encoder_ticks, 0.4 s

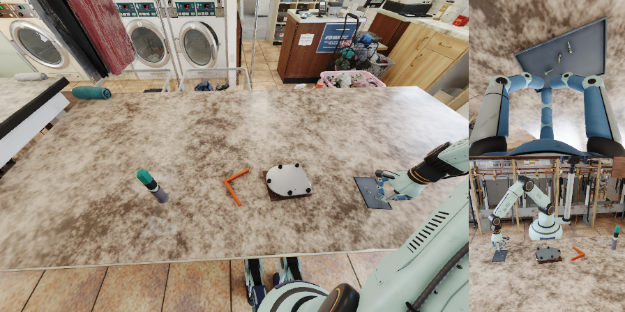R joints 52 32 97 13 46 -5, 297 -413 36, -1 1 -100, 55 -83 -1, 10, tips 0 -14 132, 12 7 133, -11 6 133. Torso joints 155. Base. Camera 57 207 639, 62 -3 -78, -4 -100 0
2645,2413,3147,2193,2567,1996,10,0,-14,132,12,7,133,-11,6,133,155,0,0,2048

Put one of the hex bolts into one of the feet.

2645,2415,3149,2194,2561,1995,11,0,-14,133,11,7,133,-11,6,133,155,0,0,2048
